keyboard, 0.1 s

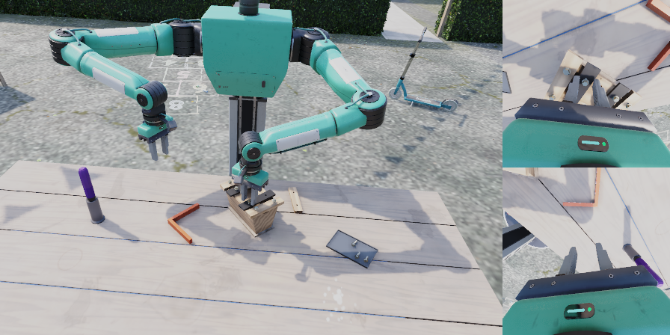R -278 649 951, 0 100 0, -56 0 -83, 37. L 22 760 864, 0 100 0, -84 0 54, 26. Base. Camera 1659, 2 59 81, 100 -4 0

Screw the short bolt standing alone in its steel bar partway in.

L> d1 q12
